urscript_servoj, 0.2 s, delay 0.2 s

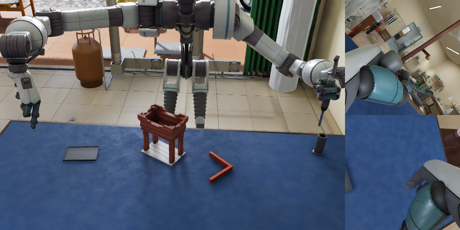R joints 124 60 -87 72 88 -86 -34, 787 -567 1080, -22 -43 -87, 67 58 -46, 85, tips 21 -14 152, 21 130 153, 9 54 93. L joints 8 48 39 106 126 -48 26, 586 527 1095, 34 -94 0, -94 -34 -2, 0, tips 47 -80 126, 30 -52 80, 8 -50 80. Torso joints 431. Base. Camera 1868 71 1803, -83 -7 -55, -8 100 0
servoj([2.1686, 1.0525, -1.5267, 1.2632, 1.5351, -1.5038, -0.5998]) # right
rq_move(72) # right
set_thumb([0.021, -0.014, 0.152]) # right
set_index([0.021, 0.130, 0.153]) # right
set_middle([0.009, 0.054, 0.093]) # right
servoj([0.1375, 0.8357, 0.6846, 1.8580, 2.2075, -0.8367, 0.4502]) # left
rq_move(255) # left
set_thumb([0.047, -0.080, 0.126]) # left
set_index([0.030, -0.052, 0.080]) # left
set_middle([0.008, -0.050, 0.080]) # left
set_torso([0.431])
set_base([0.000, 0.000, 0.0000])

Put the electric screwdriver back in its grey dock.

set_thumb([0.021, -0.013, 0.152]) # right
servoj([0.1698, 0.8102, 0.6803, 1.7773, 2.2176, -0.8780, 0.3968]) # left
set_thumb([0.043, -0.088, 0.119]) # left
set_index([0.032, -0.056, 0.069]) # left
set_middle([0.008, -0.052, 0.077]) # left
set_base([0.000, 0.000, 0.0003])
